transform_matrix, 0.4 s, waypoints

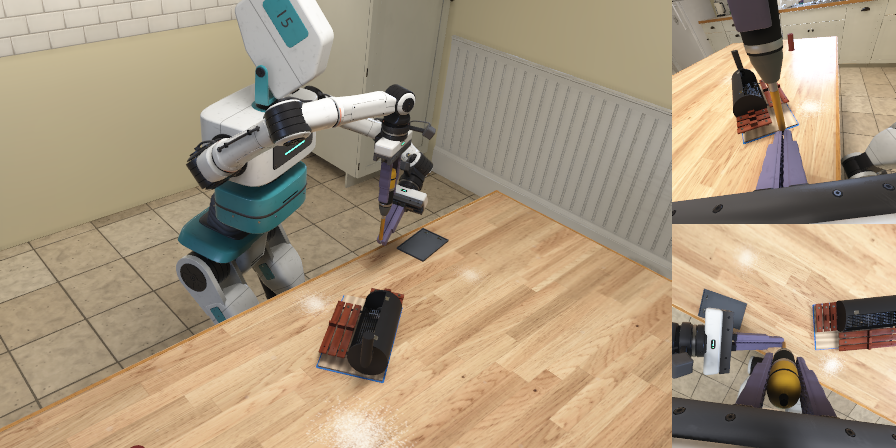R 433 -4 276, 0 0 -100, 0 -100 0, 36. L 429 13 121, 0 -86 -51, -100 0 0, 2. Base. Camera 935 -1310 1094, -37 75 -55, 88 48 6
right matrix: 1.000 0.001 -0.005 0.433 0.001 -1.000 0.002 -0.004 -0.005 -0.002 -1.000 0.276; gripper: 0.036
left matrix: -0.001 -1.000 -0.002 0.429 -0.510 0.003 -0.860 0.013 0.860 0.000 -0.510 0.121; gripper: 0.002
base: 0.000 0.000 0.000

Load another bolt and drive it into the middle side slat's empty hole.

right matrix: 1.000 -0.001 -0.001 0.433 -0.001 -1.000 -0.001 -0.001 -0.001 0.001 -1.000 0.277; gripper: 0.026
left matrix: -0.002 -1.000 -0.003 0.430 -0.348 0.003 -0.937 0.012 0.937 -0.001 -0.348 0.120; gripper: 0.000
